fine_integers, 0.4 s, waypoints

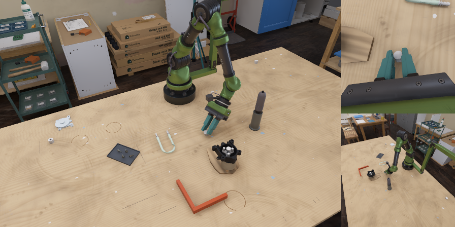R 320 -27 30, 19 -62 -76, -96 -29 0, 19. Camera 960 -464 783, -70 30 -65, 42 90 -4
31956,-2706,3013,20992,-15570,7822,1935

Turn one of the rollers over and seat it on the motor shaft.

32022,-2302,2490,18993,-14066,10172,953
